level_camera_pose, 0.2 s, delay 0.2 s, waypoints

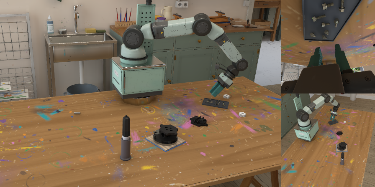R 450 705 1706, -58 81 -5, 9 0 -100, 32. Camera 775, 1 39 92, 100 -4 0
R612676677442581495509500400032

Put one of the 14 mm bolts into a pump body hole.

R611680677440579488519500402035
